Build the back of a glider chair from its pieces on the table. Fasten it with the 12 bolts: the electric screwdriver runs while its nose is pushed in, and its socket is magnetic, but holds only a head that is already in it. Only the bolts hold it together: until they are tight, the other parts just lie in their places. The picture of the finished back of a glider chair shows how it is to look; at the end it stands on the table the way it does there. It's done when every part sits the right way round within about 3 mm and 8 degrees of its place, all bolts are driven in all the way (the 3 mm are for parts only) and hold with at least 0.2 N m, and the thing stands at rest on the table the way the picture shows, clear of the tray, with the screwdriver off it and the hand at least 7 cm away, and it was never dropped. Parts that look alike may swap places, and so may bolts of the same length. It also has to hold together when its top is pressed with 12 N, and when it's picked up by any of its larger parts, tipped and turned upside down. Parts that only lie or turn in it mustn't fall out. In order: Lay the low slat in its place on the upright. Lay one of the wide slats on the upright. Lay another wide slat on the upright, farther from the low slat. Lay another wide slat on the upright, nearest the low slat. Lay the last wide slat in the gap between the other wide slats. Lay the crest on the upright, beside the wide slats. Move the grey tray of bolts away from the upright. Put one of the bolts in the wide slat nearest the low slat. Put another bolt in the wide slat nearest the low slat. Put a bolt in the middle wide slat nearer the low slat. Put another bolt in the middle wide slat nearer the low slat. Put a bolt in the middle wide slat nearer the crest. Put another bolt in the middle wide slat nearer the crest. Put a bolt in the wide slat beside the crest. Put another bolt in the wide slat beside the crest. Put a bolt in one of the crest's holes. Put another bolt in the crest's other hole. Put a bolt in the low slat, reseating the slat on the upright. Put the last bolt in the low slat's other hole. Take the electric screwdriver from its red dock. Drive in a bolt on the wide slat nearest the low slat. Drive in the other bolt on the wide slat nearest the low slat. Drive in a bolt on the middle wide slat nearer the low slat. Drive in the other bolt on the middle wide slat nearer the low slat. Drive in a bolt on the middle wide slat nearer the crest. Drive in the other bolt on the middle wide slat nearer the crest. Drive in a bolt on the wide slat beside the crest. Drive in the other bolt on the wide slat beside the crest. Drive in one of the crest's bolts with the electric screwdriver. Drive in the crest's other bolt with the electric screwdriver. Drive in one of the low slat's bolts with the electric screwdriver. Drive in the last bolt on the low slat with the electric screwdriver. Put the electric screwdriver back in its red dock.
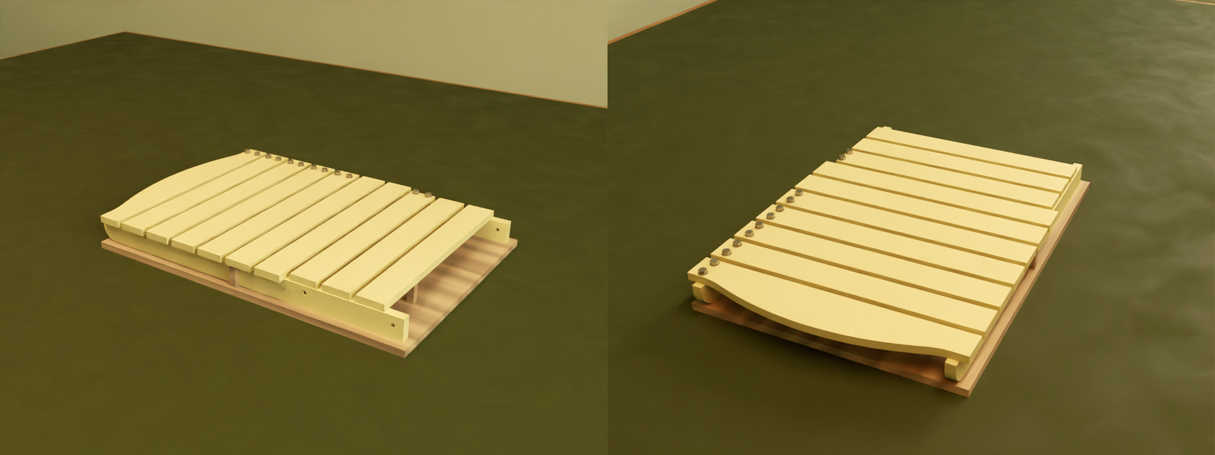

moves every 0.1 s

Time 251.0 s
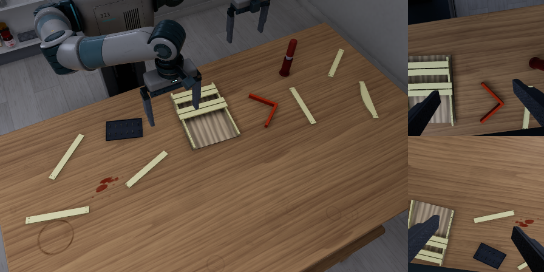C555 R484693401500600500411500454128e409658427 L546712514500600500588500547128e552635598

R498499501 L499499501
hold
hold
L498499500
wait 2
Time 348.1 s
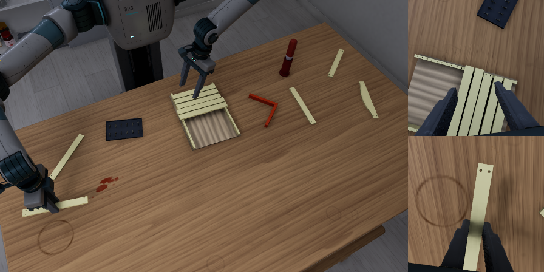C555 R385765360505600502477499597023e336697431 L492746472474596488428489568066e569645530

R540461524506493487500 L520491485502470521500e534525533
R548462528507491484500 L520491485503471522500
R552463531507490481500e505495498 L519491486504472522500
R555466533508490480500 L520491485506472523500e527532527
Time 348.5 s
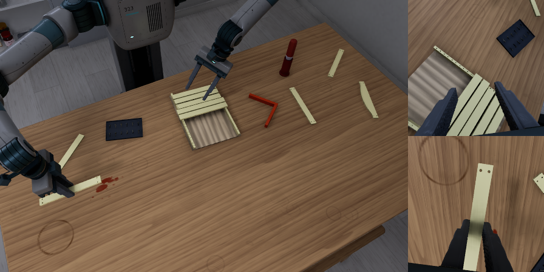C555 R401752369522597511467497594023e336694431 L499743466455587478414465537066e581655542

R557468535507490479500e504501498 L520490485508473523500
R559469536507490478500 L520489484509475524500
R558473536506490477500 L520492486510476525500
R559473536506490477500 L520490486511477526500
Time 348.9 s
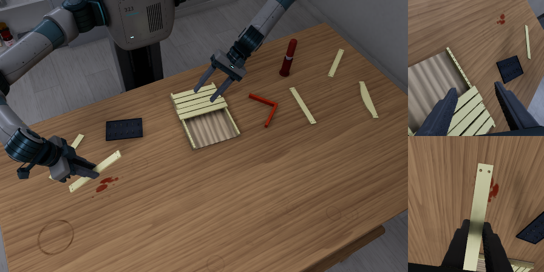C555 R421741381544587522455500589023e337695431 L506739460439574470422438505066e590667551

R560473536505491476500 L521489487512478526500
R561475536504491476500e507513496 L521488486513480527500
R561477536504492475500 L521488486514481527500
R560478535504493475500 L520489486515482528500
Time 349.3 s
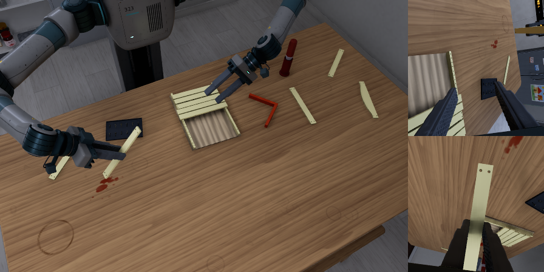C555 R443732394563570533446510584023e339699430 L514735455426557463449418475066e595679557

R559478535503493475500 L520489487516484528500
R558478535503494474500 L520489487517485529500
R558478536502494474500e516526495 L521489486517487529500
R558479536502495473500 L521489486518489529500
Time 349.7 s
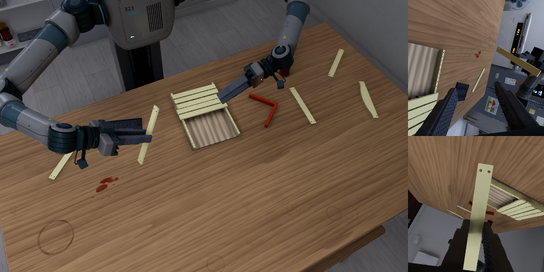C555 R464725406578547541444524579023e343707428 L521732450417537458487414450066e597690559

R559480536501496473500 L521488487518491529500
R559484535501497474500 L521487487518492529500
R558487534501498475500e532542496 L519487486518493529500
R554491531501498477500 L514489486516495526500e497517486
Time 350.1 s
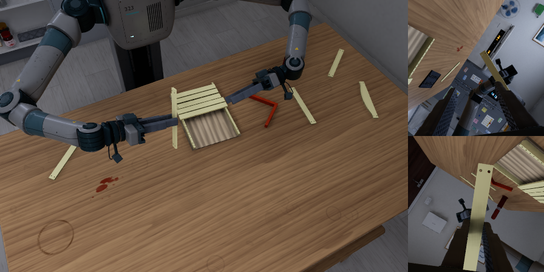C555 R485719418587520545451540577023e352720427 L529728445412516455522430432066e597698558

R548495528501499480500 L507491485514497522500
R539497524501500485500 L500493487510498517500
R530499521501500490500 L495495489507499512500
R520499515500500494500 L492496492504499507500
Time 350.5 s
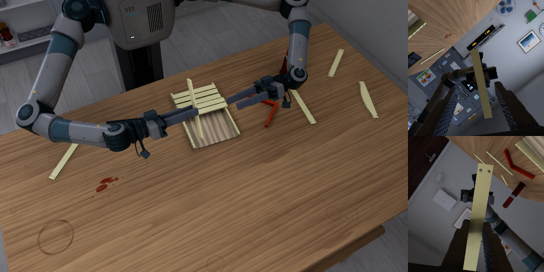C555 R501718427589502546459549577023e363732427 L531726439411502454538448424066e596702553

R512500510 L492498494
R505499505 L493499497
L496499499
hold
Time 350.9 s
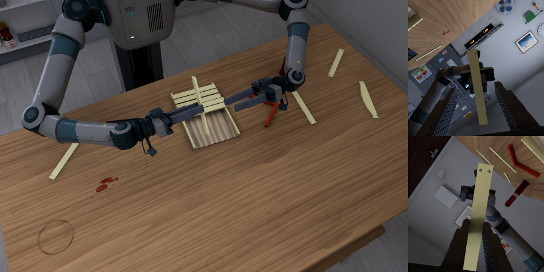C555 R504718430589500546460550577023e365734427 L529725438411500454540450423066e595703551

hold
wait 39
L499499501500500500472
L497500498
L493502495
